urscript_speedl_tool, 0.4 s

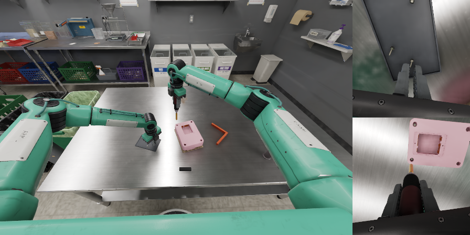R 2 451 549, 0 100 0, 53 0 -85, 30. L -144 677 428, 0 100 0, 66 0 75, 8. Base. Camera 706, 0 72 70, 100 0 0

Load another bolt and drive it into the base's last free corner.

speedl(in_tool([0.000, 0.000, 0.000, 0.00, 0.00, 0.00]), a=5) # right
rq_move(233) # right
speedl(in_tool([0.002, -0.001, 0.027, 0.00, 0.00, 0.02]), a=5) # left
rq_move(234) # left
set_base([0.000, 0.000, 0.000])
